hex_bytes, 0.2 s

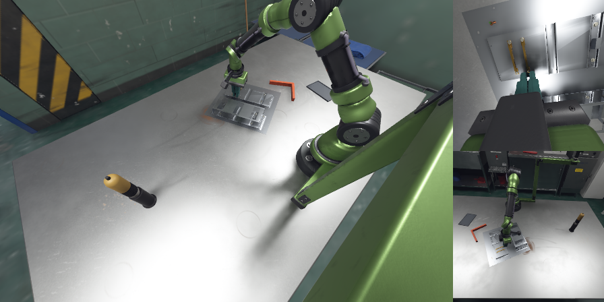R 50 498 650, 7 98 18, 92 0 -39, 6. Camera 531, 0 85 52, 100 0 0

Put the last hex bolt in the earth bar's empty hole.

7FC80982E7FB80181BF70
